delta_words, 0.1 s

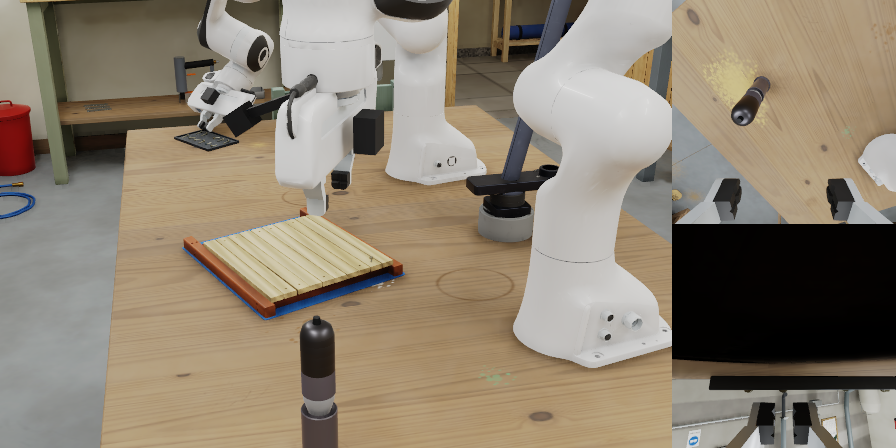R -343 597 2022, -51 67 -55, 73 0 -68, 12. L -11 296 771, 0 100 0, 31 0 95, 60. Camera 625, -1 40 92, 100 2 0

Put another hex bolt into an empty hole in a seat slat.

R down 6 away 1 L right 0
